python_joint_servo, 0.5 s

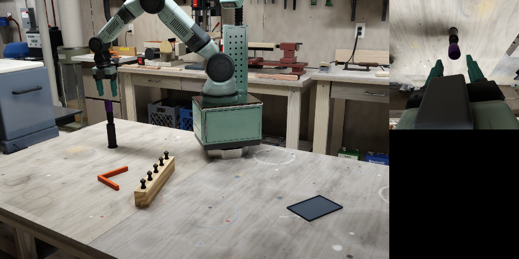R joints 97 36 -22 95 9 51 -92, -215 -492 259, -9 5 -99, -48 -88 0, 58. Camera 1541 -449 627, -93 19 -31, 21 98 -3
arm.servo_j([1.692, 0.635, -0.387, 1.662, 0.161, 0.895, -1.609])
arm.gripper.move(0.058)

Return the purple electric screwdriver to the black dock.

finish()
